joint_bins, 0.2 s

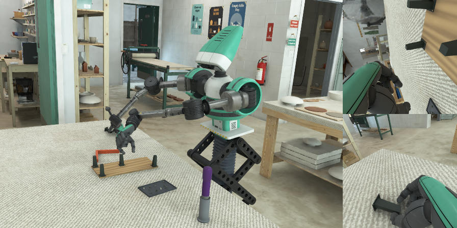R joints 91 48 -125 65 63 -92 -160, 487 -566 14, 29 -64 -71, -92 -40 0, 11, tips 15 29 124, 16 67 125, 6 43 74, -10 41 66, -22 39 59. L joints 90 -2 -102 56 32 -99 44, 623 75 123, -3 82 -58, -100 -2 2, 20, tips 15 -23 125, 15 -71 126, 6 -44 74, -10 -40 66, -21 -39 60. Torso joints 228. Base. Camera 1157 1402 686, -48 -84 -25, -87 49 5

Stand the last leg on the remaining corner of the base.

128 128 128 128 128 128 128 17 128 130 128 128 127 128 128 128 128 128 128 128 128 128 128 128 128 128 128 128 128 128 52 128 128 128 128 128 128 128 128 128 128 128 128 128 128 128 128 128 128 128
